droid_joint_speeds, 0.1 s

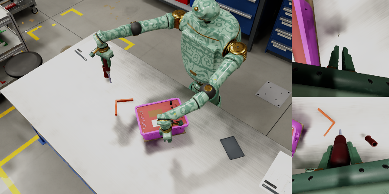R joints 96 27 -58 44 122 -144 -127, 630 -327 339, 0 0 -100, 28 -96 0, 35. L joints 83 14 -80 29 108 -108 9, 627 257 118, -11 9 -99, 66 75 0, 9. Torso joints 327. Base. Camera 1219 861 1521, -38 -52 -76, -76 65 -6

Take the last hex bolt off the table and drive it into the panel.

[0.00, 0.00, -0.01, 0.01, 0.01, -0.01, 0.02, 0.80, -0.07, 0.26, 0.01, 0.54, 0.01, 0.06, 0.23, 0.91, 0.000, 0.000, 0.000, 0.00]
